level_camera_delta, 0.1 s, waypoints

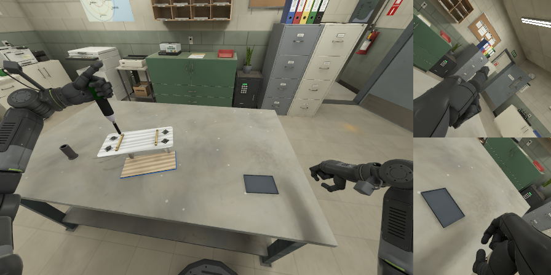R 422 473 281, 0 100 1, -35 -1 94, 3, tips 18 34 106, 18 60 108, 7 44 74, -10 40 66, -21 39 60. L -321 167 461, 99 0 -12, -12 12 -99, 0, tips 65 -95 80, 22 -33 65, 5 -36 72, -11 -33 71, -28 -43 75. Base. Head 7 38. Camera 1377, 0 65 76, 100 1 0

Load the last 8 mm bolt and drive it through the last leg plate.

R501500501500500500499t499501500i500499500m500500500r500500500l500501499 L435505515500496501501t499500500i500498497m500498495r500498496l500499499 B500500500 E502500
